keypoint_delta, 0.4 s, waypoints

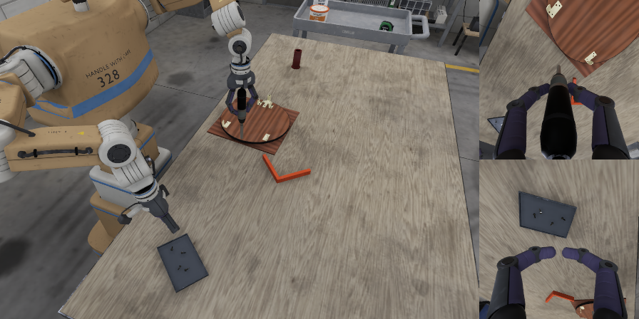R -181 702 445, 18 98 4, -66 9 74, 8, tips 0 -13 130, 0 12 130. L 13 629 855, 3 100 -3, 92 -2 39, 24, tips 0 20 146, 0 -20 146. Base. Camera 824, 1 71 70, 100 -1 0

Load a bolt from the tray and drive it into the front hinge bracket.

R514518498484504491485502503t500500500i500500500 L512484507487501493513500507t500476489i500536481
